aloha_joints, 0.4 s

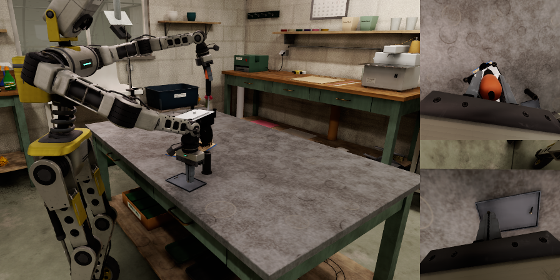R joints 66 15 -96 62 74 -70 1, 498 -89 798, -1 -1 -100, -76 65 1, 2. L joints 105 52 -97 63 88 -86 30, 577 430 1128, 25 9 -97, 33 -94 0, 34. Torso joints 481. Base. Camera 567 -1196 1336, 1 95 -32, 100 -1 0
[1.830, 0.908, -1.687, 1.097, 1.539, -1.493, 0.516, 0.31, 1.155, 0.267, -1.670, 1.078, 1.300, -1.218, 0.021, 0.02, 0.481, 0.000, 0.000, 0.000]

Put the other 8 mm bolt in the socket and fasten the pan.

[1.816, 0.913, -1.686, 1.098, 1.543, -1.482, 0.516, 0.22, 1.163, 0.236, -1.633, 0.993, 1.381, -1.421, 0.282, 0.00, 0.481, 0.000, 0.000, 0.000]
